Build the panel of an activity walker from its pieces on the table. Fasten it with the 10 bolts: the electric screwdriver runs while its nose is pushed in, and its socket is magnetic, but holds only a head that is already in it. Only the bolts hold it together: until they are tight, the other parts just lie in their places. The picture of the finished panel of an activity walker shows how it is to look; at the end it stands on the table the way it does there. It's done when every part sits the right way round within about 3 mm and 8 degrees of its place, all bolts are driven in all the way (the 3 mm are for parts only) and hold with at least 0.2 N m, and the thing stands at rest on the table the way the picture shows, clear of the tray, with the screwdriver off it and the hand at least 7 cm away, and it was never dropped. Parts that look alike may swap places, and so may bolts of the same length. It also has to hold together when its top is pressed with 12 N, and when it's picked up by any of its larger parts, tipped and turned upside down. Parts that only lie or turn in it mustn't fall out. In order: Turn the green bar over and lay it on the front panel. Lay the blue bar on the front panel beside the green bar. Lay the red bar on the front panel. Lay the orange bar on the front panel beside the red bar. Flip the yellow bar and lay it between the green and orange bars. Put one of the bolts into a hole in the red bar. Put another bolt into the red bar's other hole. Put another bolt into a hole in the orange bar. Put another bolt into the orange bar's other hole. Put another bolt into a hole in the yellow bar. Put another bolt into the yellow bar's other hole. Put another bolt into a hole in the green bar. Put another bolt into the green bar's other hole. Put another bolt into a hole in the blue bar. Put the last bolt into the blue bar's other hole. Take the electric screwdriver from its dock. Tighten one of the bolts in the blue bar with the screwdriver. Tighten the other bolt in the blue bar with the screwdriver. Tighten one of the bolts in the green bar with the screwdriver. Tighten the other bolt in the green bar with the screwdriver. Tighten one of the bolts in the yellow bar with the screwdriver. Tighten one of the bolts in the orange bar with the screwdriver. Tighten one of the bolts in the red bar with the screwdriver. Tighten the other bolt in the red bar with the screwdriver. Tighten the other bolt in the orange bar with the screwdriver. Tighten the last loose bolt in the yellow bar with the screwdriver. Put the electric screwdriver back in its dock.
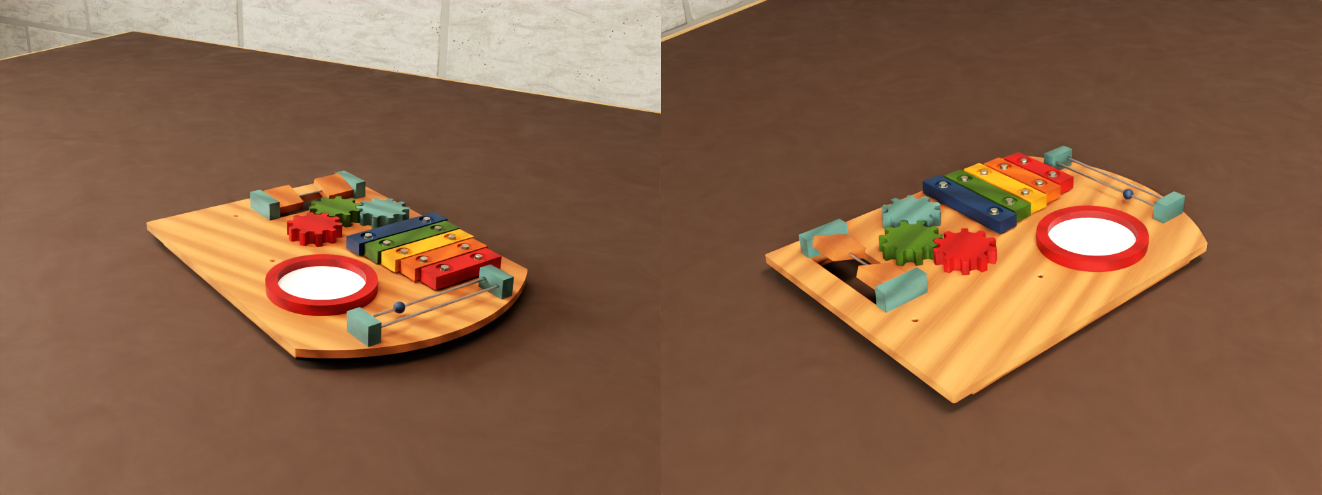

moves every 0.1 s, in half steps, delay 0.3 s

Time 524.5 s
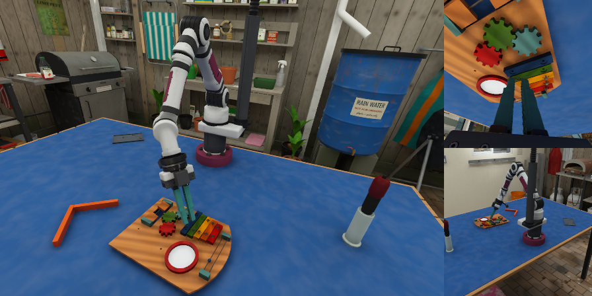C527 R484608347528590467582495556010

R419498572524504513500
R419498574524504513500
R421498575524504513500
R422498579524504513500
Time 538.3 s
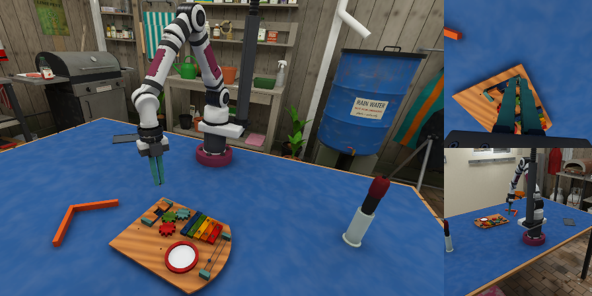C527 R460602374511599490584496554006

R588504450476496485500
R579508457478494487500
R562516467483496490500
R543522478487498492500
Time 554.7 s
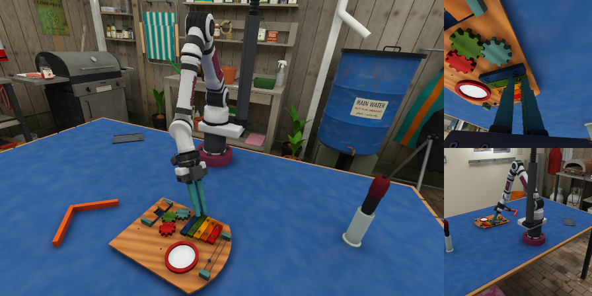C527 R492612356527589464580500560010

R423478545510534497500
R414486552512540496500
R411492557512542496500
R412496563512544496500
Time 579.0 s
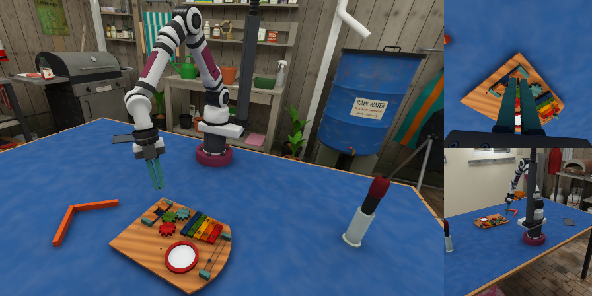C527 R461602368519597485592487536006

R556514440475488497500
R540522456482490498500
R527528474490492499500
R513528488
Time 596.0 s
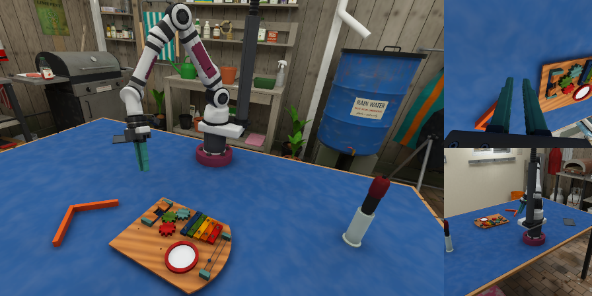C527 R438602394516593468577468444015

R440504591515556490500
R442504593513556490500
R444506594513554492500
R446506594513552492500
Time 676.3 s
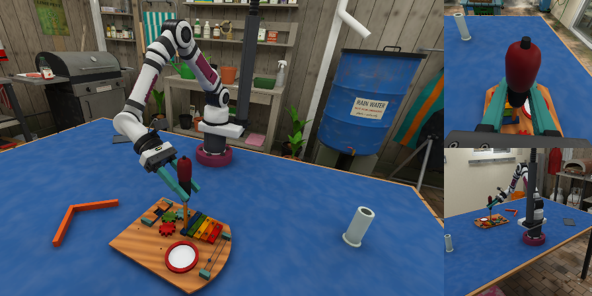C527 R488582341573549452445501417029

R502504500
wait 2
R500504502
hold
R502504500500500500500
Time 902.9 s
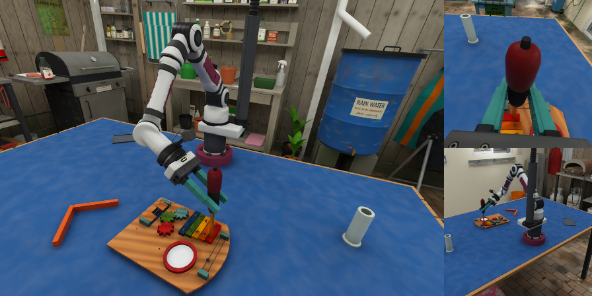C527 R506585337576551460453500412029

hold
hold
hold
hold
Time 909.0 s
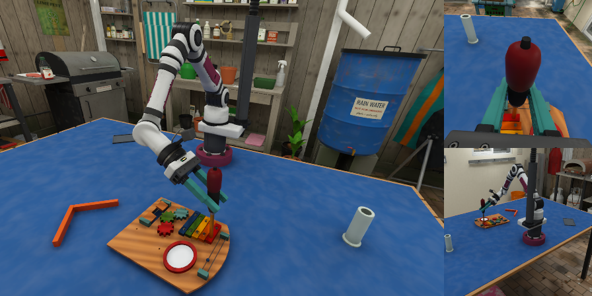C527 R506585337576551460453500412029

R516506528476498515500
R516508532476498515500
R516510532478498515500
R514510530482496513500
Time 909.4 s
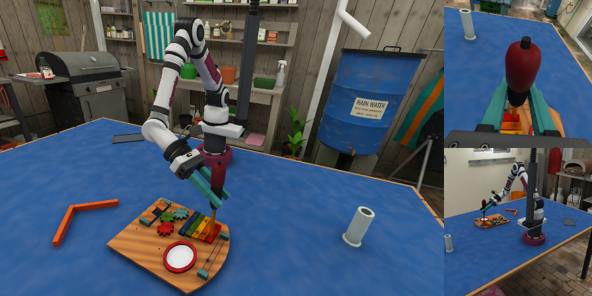C527 R507584340573549452452486413029

R511510525487496510500
R509508519493498507500
R506502513499500504500
R503496508
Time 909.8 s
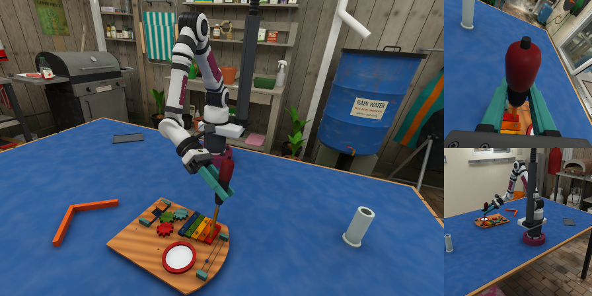C527 R511586346567546442455463418029

R498486500510500497500
R493478491515500492500
R481474476522500487500
R469474464532498484500
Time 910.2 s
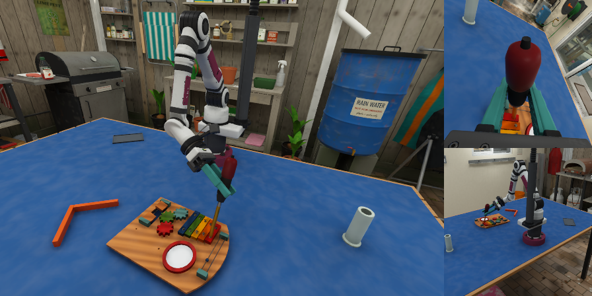C527 R512586349566546440457457420029

R460480457538500481500
R458488459536502481500
R468498472526502486500
R482504484515502494500
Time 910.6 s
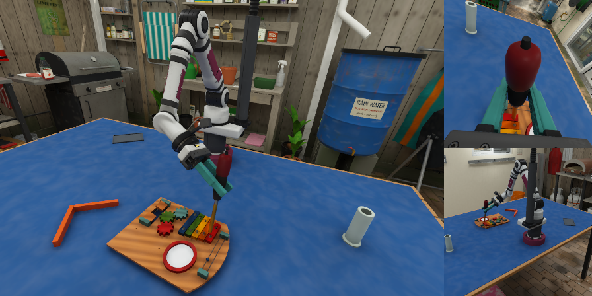C527 R508581344571550450455476414028

R493502493506502497500
R498500498
hold
hold
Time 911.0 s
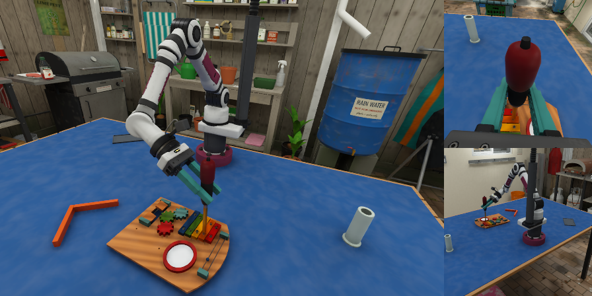C527 R501581338576552460454500411029

hold
hold
hold
hold
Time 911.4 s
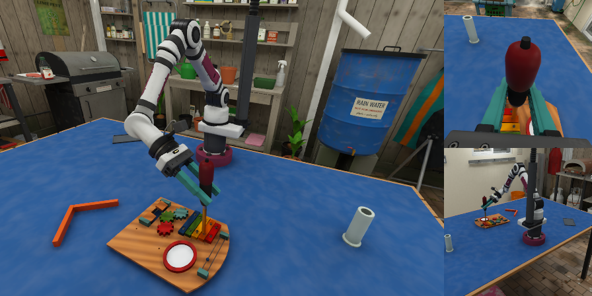C527 R501581338576551460453500412029

hold
hold
hold
hold
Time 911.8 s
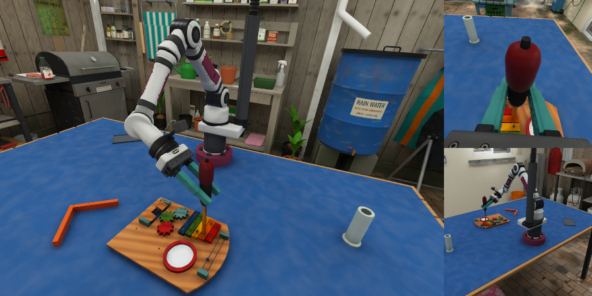C527 R501581338576551460453500412029

hold
hold
hold
hold
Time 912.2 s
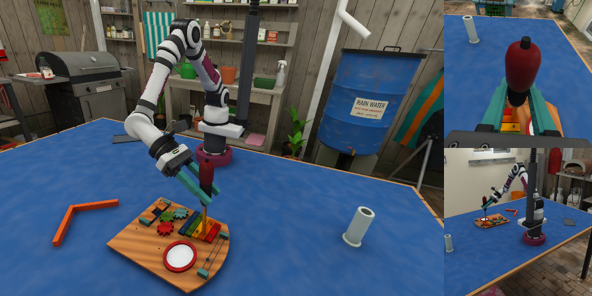C527 R501581338576551460453500412029

hold
hold
hold
hold
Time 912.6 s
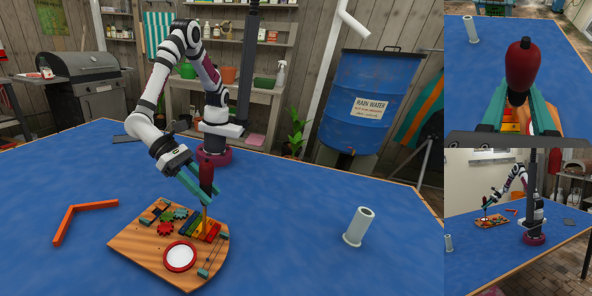C527 R501581338576551460453500412029

hold
hold
hold
hold
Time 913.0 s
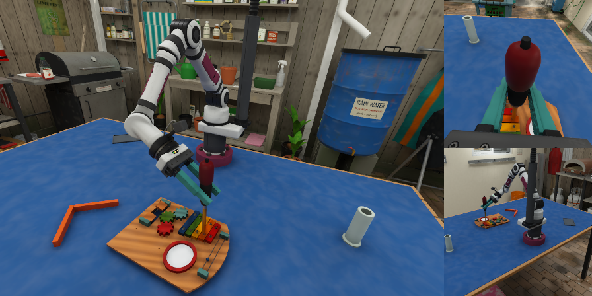C527 R501581338576551460453500412029

hold
hold
hold
hold
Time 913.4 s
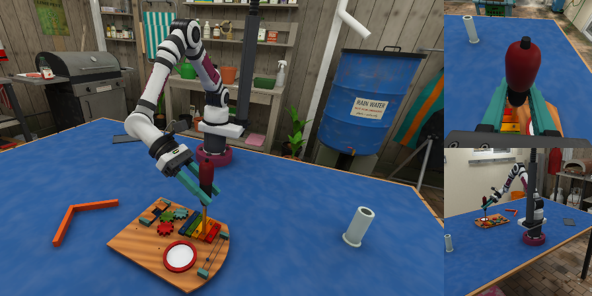C527 R501581338576551460453500412029

hold
hold
R500502502502500500500
R501502504
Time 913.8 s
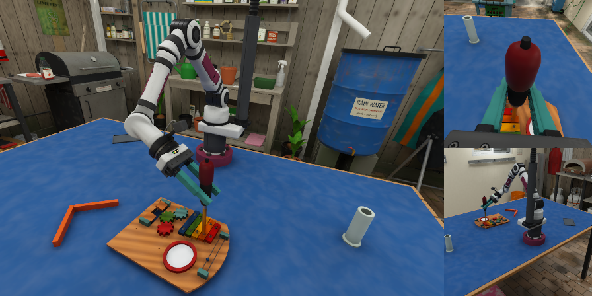C527 R501581338576551460453500412029

R500502502
hold
R500502500
hold
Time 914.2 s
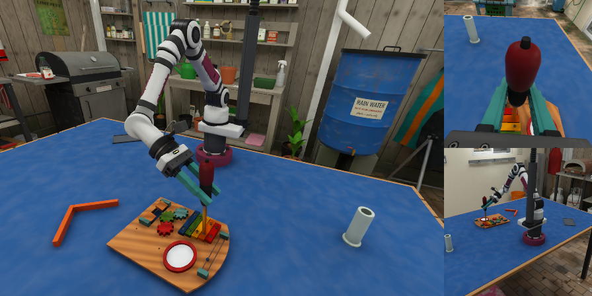C527 R501581338576552460453501412029

R500502500
hold
hold
R498502500
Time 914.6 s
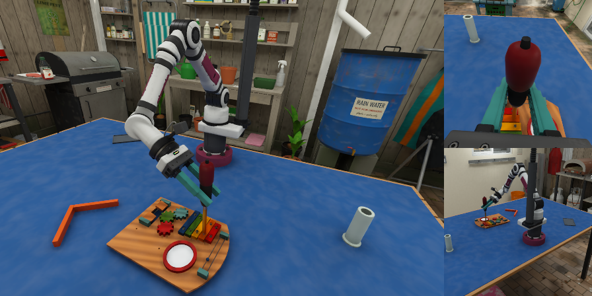C527 R501582338576552460453501412029

hold
R500502502
hold
hold
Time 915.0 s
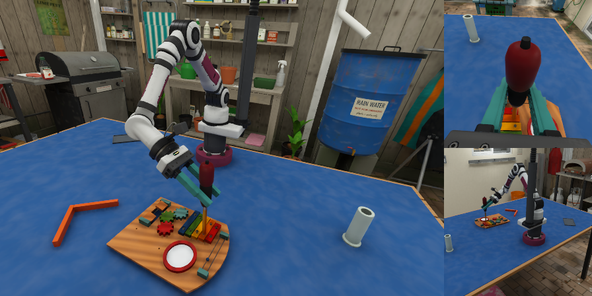C527 R501582338576552460453501412029

R500502500
hold
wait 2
R500504500500498500500
hold
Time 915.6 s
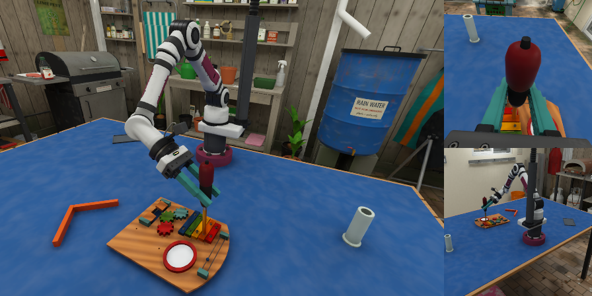C527 R501582338576551460453501412029

R498504500
hold
R500504500
hold
hold
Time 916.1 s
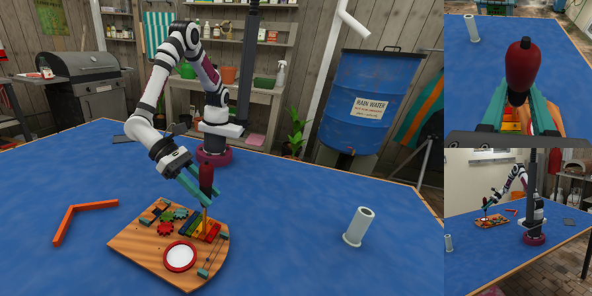C527 R501582338577551461454501411029

hold
R500504500
hold
hold
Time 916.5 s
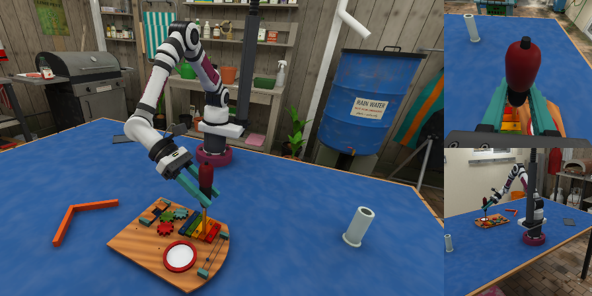C527 R501583338577551461454501411029

R500504500
hold
R500504500
hold
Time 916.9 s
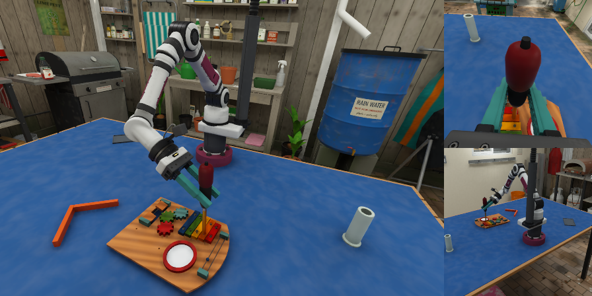C527 R501583338577551461454501411029

R500506502
hold
R500504500
R500504500
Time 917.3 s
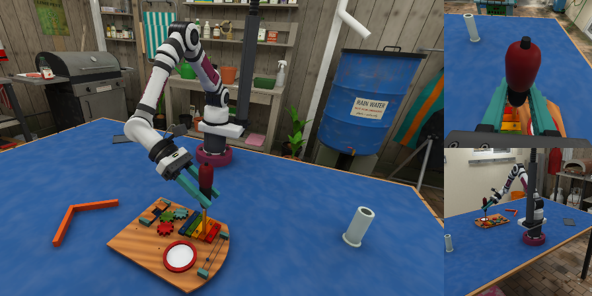C527 R501583338577551461454501411029

hold
R500506500
hold
hold
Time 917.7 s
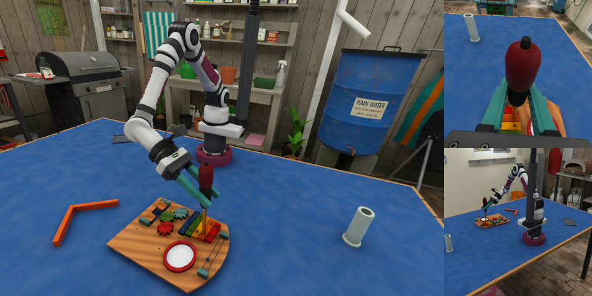C527 R501583338577551461454501411029

hold
hold
hold
R500506500
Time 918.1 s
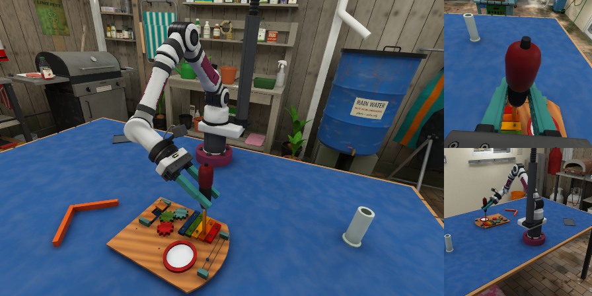C527 R501583338577551461454501411029

hold
hold
hold
hold
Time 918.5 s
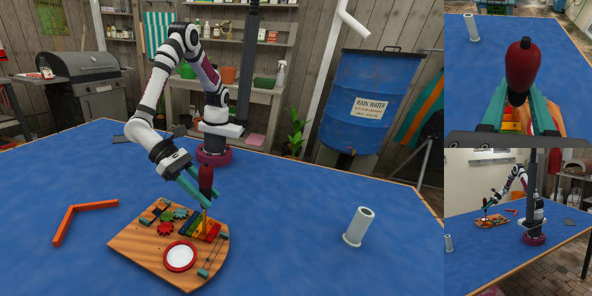C527 R501584338577551461454501411029

hold
hold
R500506502
hold
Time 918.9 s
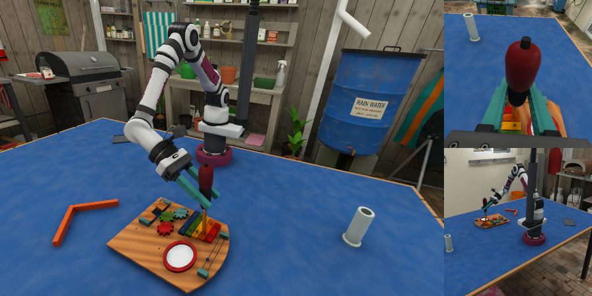C527 R501584338577551461454501411029

R500504500
hold
hold
R500506500
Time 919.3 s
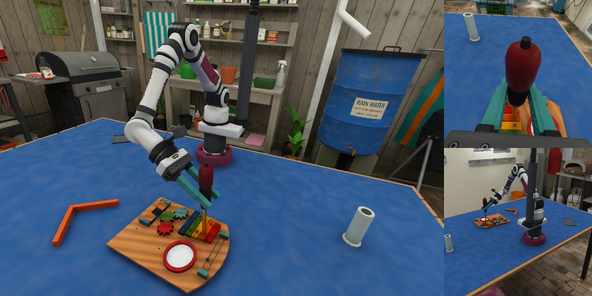C527 R501584338577551461454500411029

hold
hold
hold
hold
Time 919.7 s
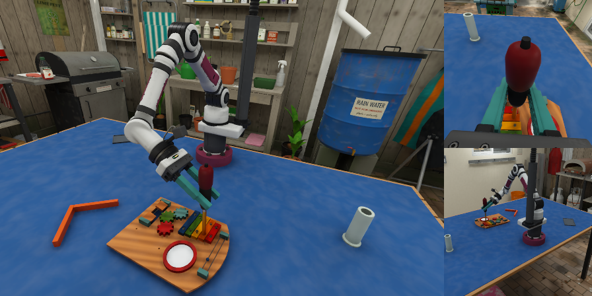C527 R501584338577551461454501411029

hold
hold
R500506502
hold
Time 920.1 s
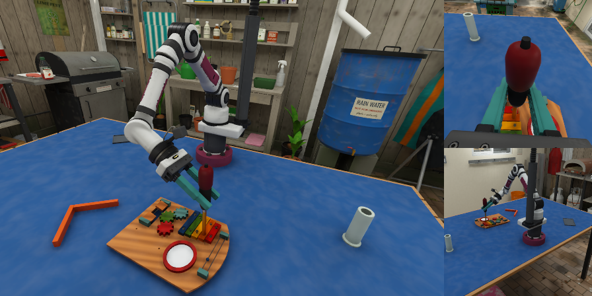C527 R501584338577551461454501411029

R500504500
R500504500
hold
hold
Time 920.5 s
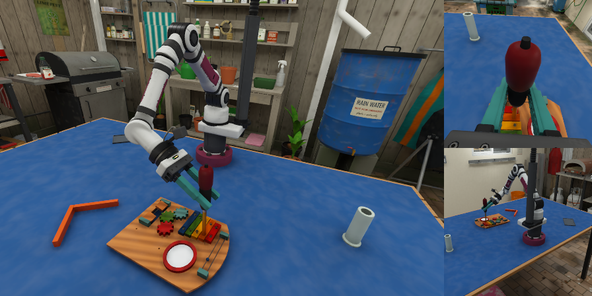C527 R501585338577551461454500411029

R500506500
hold
hold
hold
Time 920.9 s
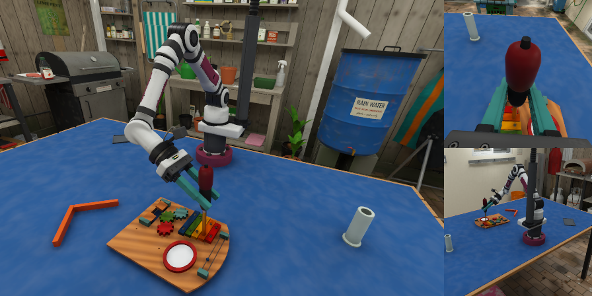C527 R501585338577551461454501411029

hold
hold
hold
R500506500
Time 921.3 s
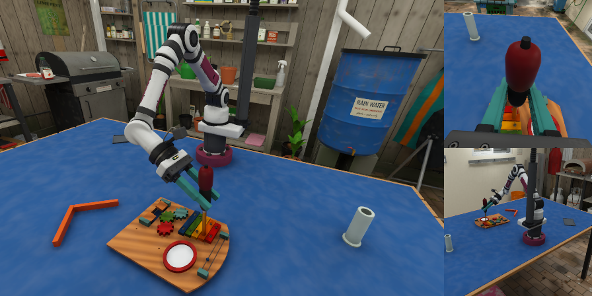C527 R501585338577551461454501411029

hold
hold
hold
hold
hold
hold
R500506500
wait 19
R500502500
R500500502
R503498508496500503500
R506498513491498505500
R511502521483498510500
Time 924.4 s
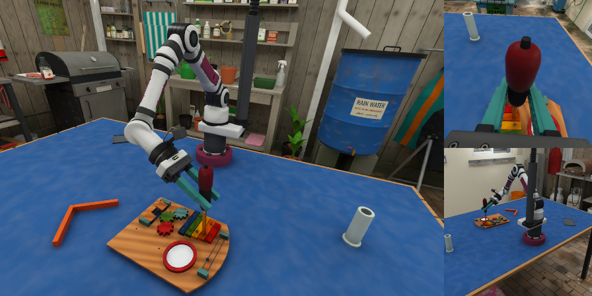C527 R501585338577551461454501411029

R514504526480500513500
R514504530478498513500
R514508532478496513500
R514510532478498513500
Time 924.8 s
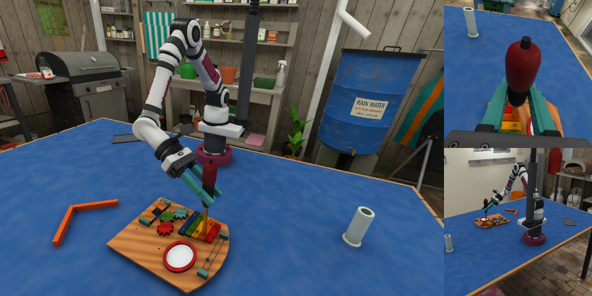C527 R502584341573550455454488412029

R514510530482498513500
R511508525489498510500
R508504517497498505500
R506500511500498502500
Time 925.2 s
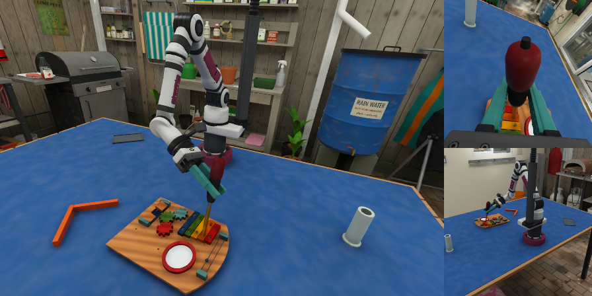C527 R505586348568547444456464418029

R503494506
R500484498508500497500
R490476487515500492500
R478474473526500486500
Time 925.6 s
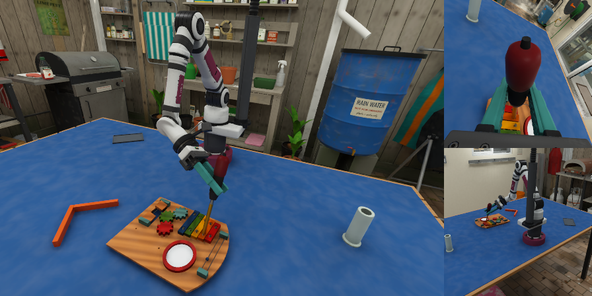C527 R507586351567547442459458419029

R467476462534500481500
R458482459538500481500
R459490463536502483500
R470498474525504489500
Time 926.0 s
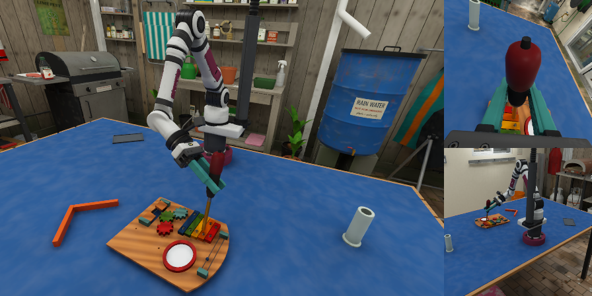C527 R504582347571550450457475413029

R484502484511502494500
R495502495504502497500
hold
R500498500
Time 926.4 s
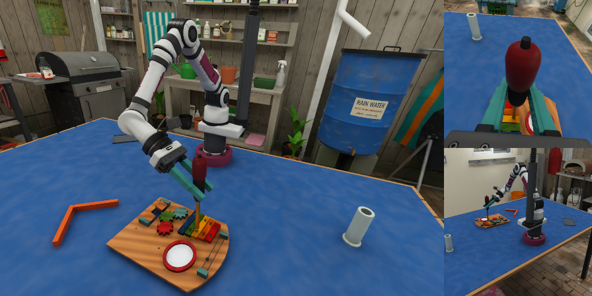C527 R496580340576552461455500411029

hold
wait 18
R500500500500498500500
R498502500
R498504500500498500500
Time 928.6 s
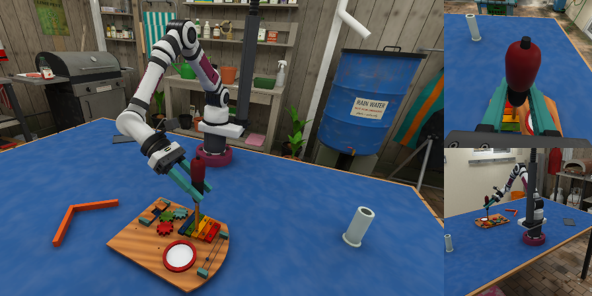C527 R496580340576552461454501411029

hold
hold
R500502500
R500504500
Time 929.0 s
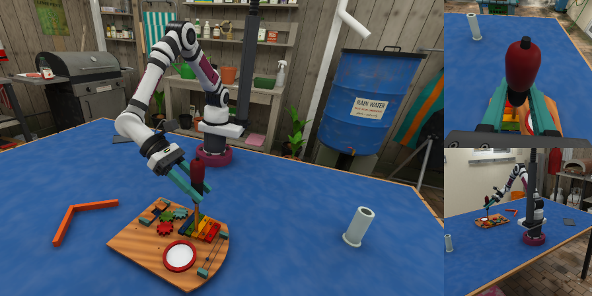C527 R496581340577552462456501410029

hold
hold
R500502500
hold
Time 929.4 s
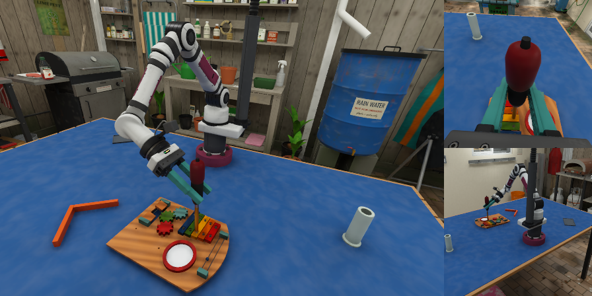C527 R496582340577552462456501410029

R500502500
R500502500
R500502500
hold
